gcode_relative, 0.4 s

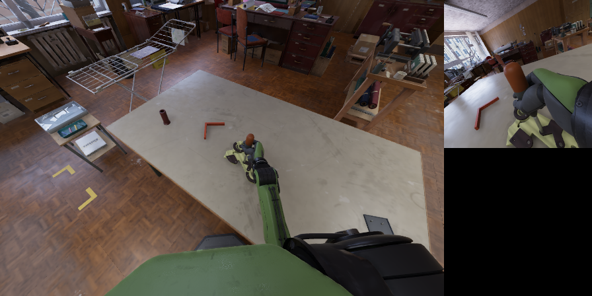R 541 -146 907, 66 54 -52, 67 -73 9, 1, tips 16 46 122, 23 63 123, 7 62 123, -10 44 56. Base. Head -5 54. Camera 121 -6 1481, 59 -5 -81, -9 -100 0

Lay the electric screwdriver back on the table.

G91 G1 X6.9 Y-1.3 Z3.7 A0.2 B3.6 C-0.4 S0.0
